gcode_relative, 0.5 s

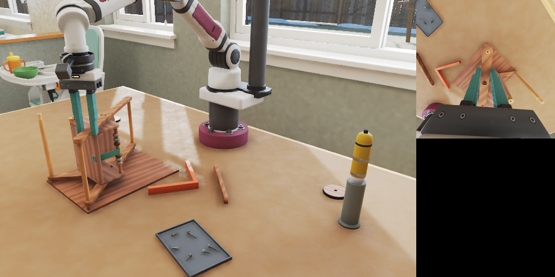R 502 24 951, 1 1 -100, 60 -80 0, 21. Camera 865 758 1261, -66 -64 -40, -69 72 0

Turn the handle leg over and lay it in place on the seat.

G91 G1 X-0.7 Y0.8 Z-2.5 A0.0 B0.0 C-0.6 S0.4
